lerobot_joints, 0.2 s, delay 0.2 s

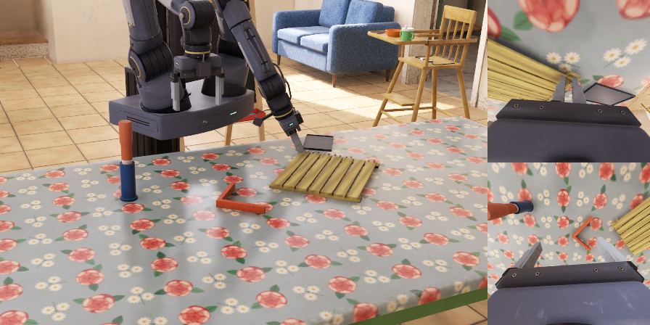R joints 16 15 2 93 -21 69 13, 433 -372 1022, 0 0 -100, 34 94 0, 110. L joints -61 72 -43 106 -3 22 89, 452 70 792, 28 34 -90, -76 65 1, 12. Torso joints 507. Base. Camera 1514 -1470 1446, -60 72 -36, 76 65 2
{"right_j1.pos": 16.0, "right_j2.pos": 14.5, "right_j3.pos": 2.1, "right_j4.pos": 92.6, "right_j5.pos": -21.2, "right_j6.pos": 68.9, "right_j7.pos": 12.7, "right_grip.pos": 100, "left_j1.pos": -60.6, "left_j2.pos": 71.8, "left_j3.pos": -42.5, "left_j4.pos": 105.9, "left_j5.pos": -2.9, "left_j6.pos": 21.9, "left_j7.pos": 88.9, "left_grip.pos": 11, "t1.pos": 507.1, "forward.pos": 0.0, "left.pos": 0.0, "turn_left.pos": 0.0}

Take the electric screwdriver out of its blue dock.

{"right_j1.pos": 16.0, "right_j2.pos": 14.5, "right_j3.pos": 2.1, "right_j4.pos": 92.6, "right_j5.pos": -21.2, "right_j6.pos": 68.9, "right_j7.pos": 12.7, "right_grip.pos": 100, "left_j1.pos": -63.9, "left_j2.pos": 67.2, "left_j3.pos": -44.0, "left_j4.pos": 107.1, "left_j5.pos": -3.3, "left_j6.pos": 26.1, "left_j7.pos": 88.2, "left_grip.pos": 11, "t1.pos": 507.2, "forward.pos": 0.1, "left.pos": 0.1, "turn_left.pos": 0.0}
